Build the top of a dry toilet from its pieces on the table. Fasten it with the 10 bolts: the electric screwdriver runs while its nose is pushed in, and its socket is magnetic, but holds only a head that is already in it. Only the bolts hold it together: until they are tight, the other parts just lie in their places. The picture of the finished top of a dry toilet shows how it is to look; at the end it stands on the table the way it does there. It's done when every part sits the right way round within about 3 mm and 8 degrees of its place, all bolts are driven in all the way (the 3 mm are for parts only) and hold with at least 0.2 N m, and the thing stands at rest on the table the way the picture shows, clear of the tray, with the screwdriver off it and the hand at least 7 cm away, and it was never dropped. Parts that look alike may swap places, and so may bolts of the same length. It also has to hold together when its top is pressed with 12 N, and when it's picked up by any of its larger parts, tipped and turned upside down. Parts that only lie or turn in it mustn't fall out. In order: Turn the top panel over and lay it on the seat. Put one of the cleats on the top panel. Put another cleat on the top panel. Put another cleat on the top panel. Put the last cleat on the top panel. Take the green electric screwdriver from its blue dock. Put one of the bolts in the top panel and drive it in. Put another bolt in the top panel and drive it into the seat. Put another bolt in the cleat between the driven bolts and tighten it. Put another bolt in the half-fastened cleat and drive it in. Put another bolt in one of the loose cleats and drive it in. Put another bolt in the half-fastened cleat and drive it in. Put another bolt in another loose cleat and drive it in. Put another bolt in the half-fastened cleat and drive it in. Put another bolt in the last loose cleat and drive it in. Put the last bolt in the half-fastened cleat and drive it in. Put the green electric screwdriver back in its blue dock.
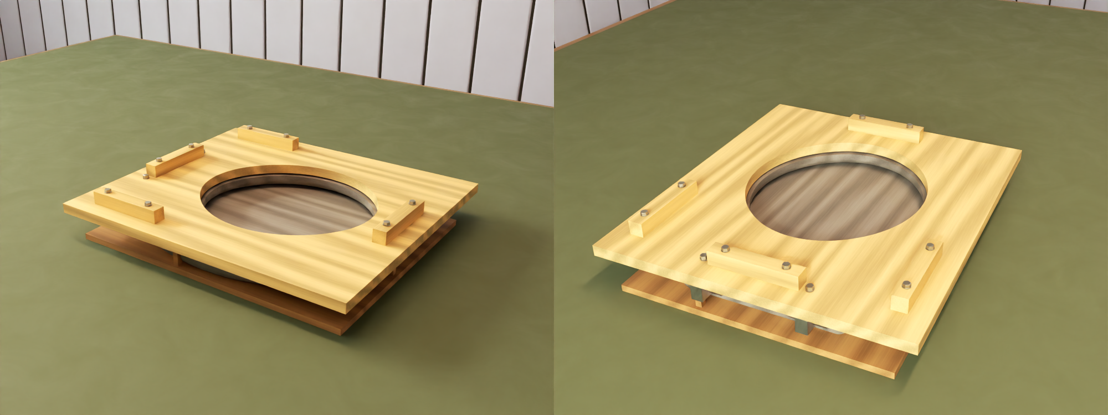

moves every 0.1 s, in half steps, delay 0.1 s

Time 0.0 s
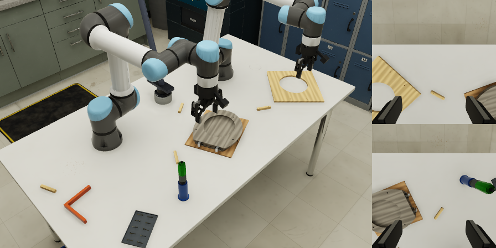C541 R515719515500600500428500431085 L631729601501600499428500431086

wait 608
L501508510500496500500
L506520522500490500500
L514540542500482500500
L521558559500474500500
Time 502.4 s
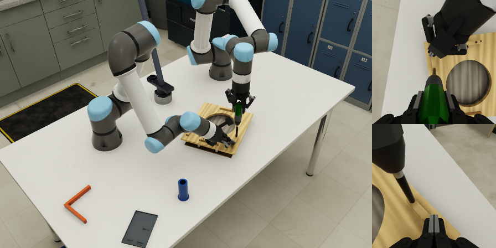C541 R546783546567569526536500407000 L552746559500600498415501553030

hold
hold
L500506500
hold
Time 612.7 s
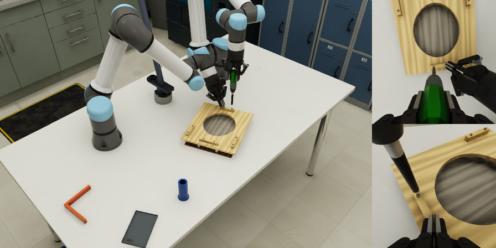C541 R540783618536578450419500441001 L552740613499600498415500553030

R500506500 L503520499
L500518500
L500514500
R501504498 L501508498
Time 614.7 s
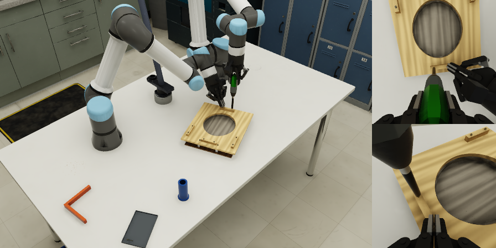C541 R540783618536579450419500441001 L553745613499600498415500553030

R500506500
R500504500
hold
hold
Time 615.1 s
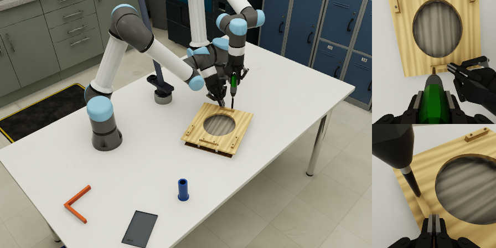C541 R540783618536578450419500441001 L553745613499600498415500553030

hold
hold
hold
R501506498
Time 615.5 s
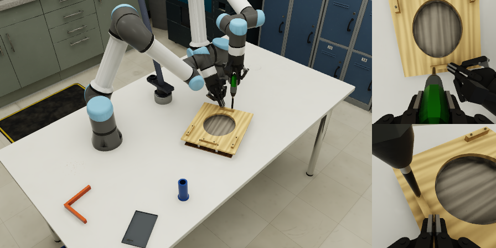C541 R540783618536579450419500441002 L553745613499600498415500553030

hold
R500504500
hold
R501506498
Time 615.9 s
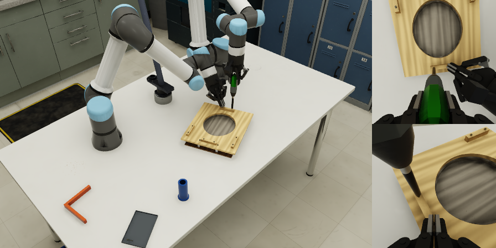C541 R540783618536578450419500441002 L553745613499600498415500553030

R499504497
R499506497
R500504500
hold
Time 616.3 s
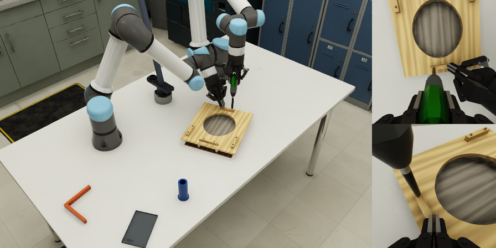C541 R540783618536579450419500441000 L553745613499600498415500553030

hold
R501506498
hold
R499504497
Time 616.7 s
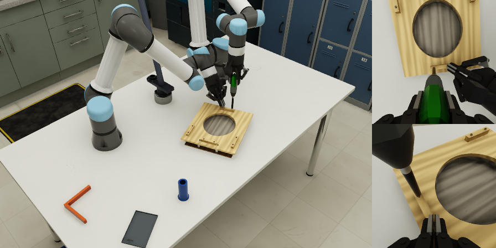C541 R540783618536578450419500441001 L553745613499600498415500553030

R499506497
R500504500
hold
R500506500
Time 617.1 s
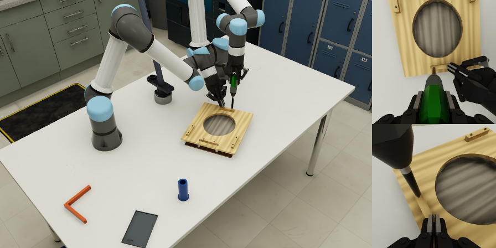C541 R540783618536578450419500441002 L553745613499600498415500553030

hold
hold
R501504498
R501506498
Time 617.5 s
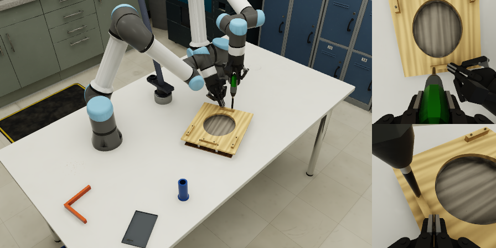C541 R540783618536579450419500441001 L553745613499600498415500553030

R501504498
hold
hold
hold
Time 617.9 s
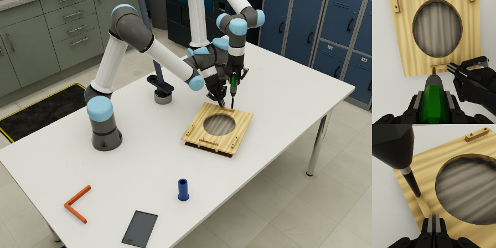C541 R540783618536579450419500441001 L553745613499600498415500553030

R500504500
hold
hold
hold
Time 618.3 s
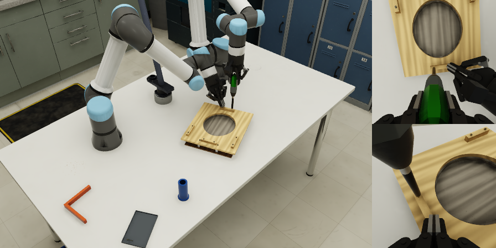C541 R540783618536578450419500441000 L553745613499600498415500553030

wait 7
L499498502
hold
L499500502
hold
L500500500
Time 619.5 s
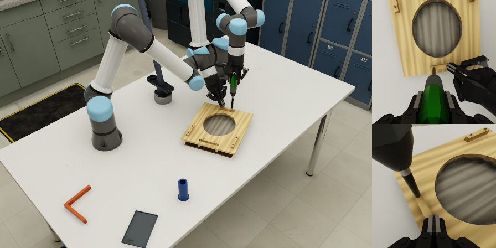C541 R540783618536578450419500441000 L552745613499600498415500553030

L500502500
L500506500
L500508500
L500510500
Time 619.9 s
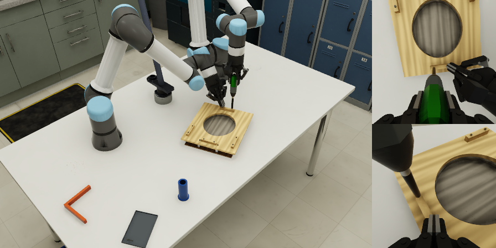C541 R540783618536578450419500441000 L552746613499600498415500553030

L501512498
hold
hold
R499506497
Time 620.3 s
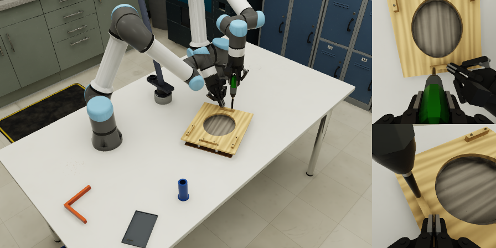C541 R540783618536579450419500441002 L552747613499600499415500553030

R500504500
R500504500
R500506500
R498504499
